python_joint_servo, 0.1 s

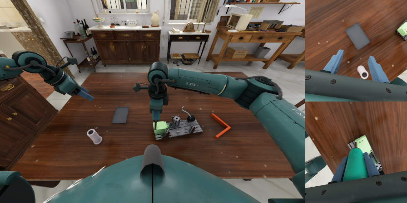R joints 80 19 -82 102 -98 97 -3, 407 -17 205, 0 0 -100, 100 -9 0, 36. L joints 121 71 -124 106 -75 59 -16, 481 315 259, 30 -30 -91, -71 -71 0, 60. Torso joints 413. Base. Head 0 45. Camera 110 0 583, 71 0 -71, 0 -100 0
right.servo_j([1.399, 0.329, -1.427, 1.781, -1.711, 1.686, -0.047])
right.gripper.move(0.036)
left.servo_j([2.115, 1.242, -2.160, 1.852, -1.313, 1.037, -0.273])
left.gripper.move(0.060)
torso.move(0.413)
base.move(0.000, 0.000, 0.000)
head.move(-0.001, 0.787)

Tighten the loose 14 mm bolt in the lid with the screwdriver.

right.gripper.move(0.000)
left.servo_j([2.114, 1.241, -2.160, 1.851, -1.312, 1.037, -0.273])
